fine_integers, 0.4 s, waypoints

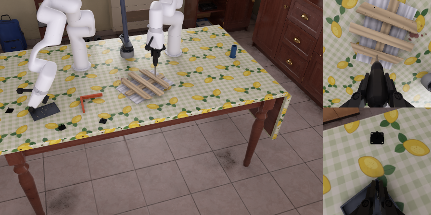R 453 -649 792, -18 -47 -87, -94 35 0, 8. L 360 96 969, 0 0 -100, -73 -68 0, 31. Camera 1942 -414 1961, -72 25 -65, 31 95 3
45325,-64908,79209,15240,-22036,4040,783,36045,9597,96897,-28806,12501,85,3085

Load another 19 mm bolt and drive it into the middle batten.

45267,-64915,79006,15240,-22043,4048,0,36006,9610,97006,-28790,12497,62,0
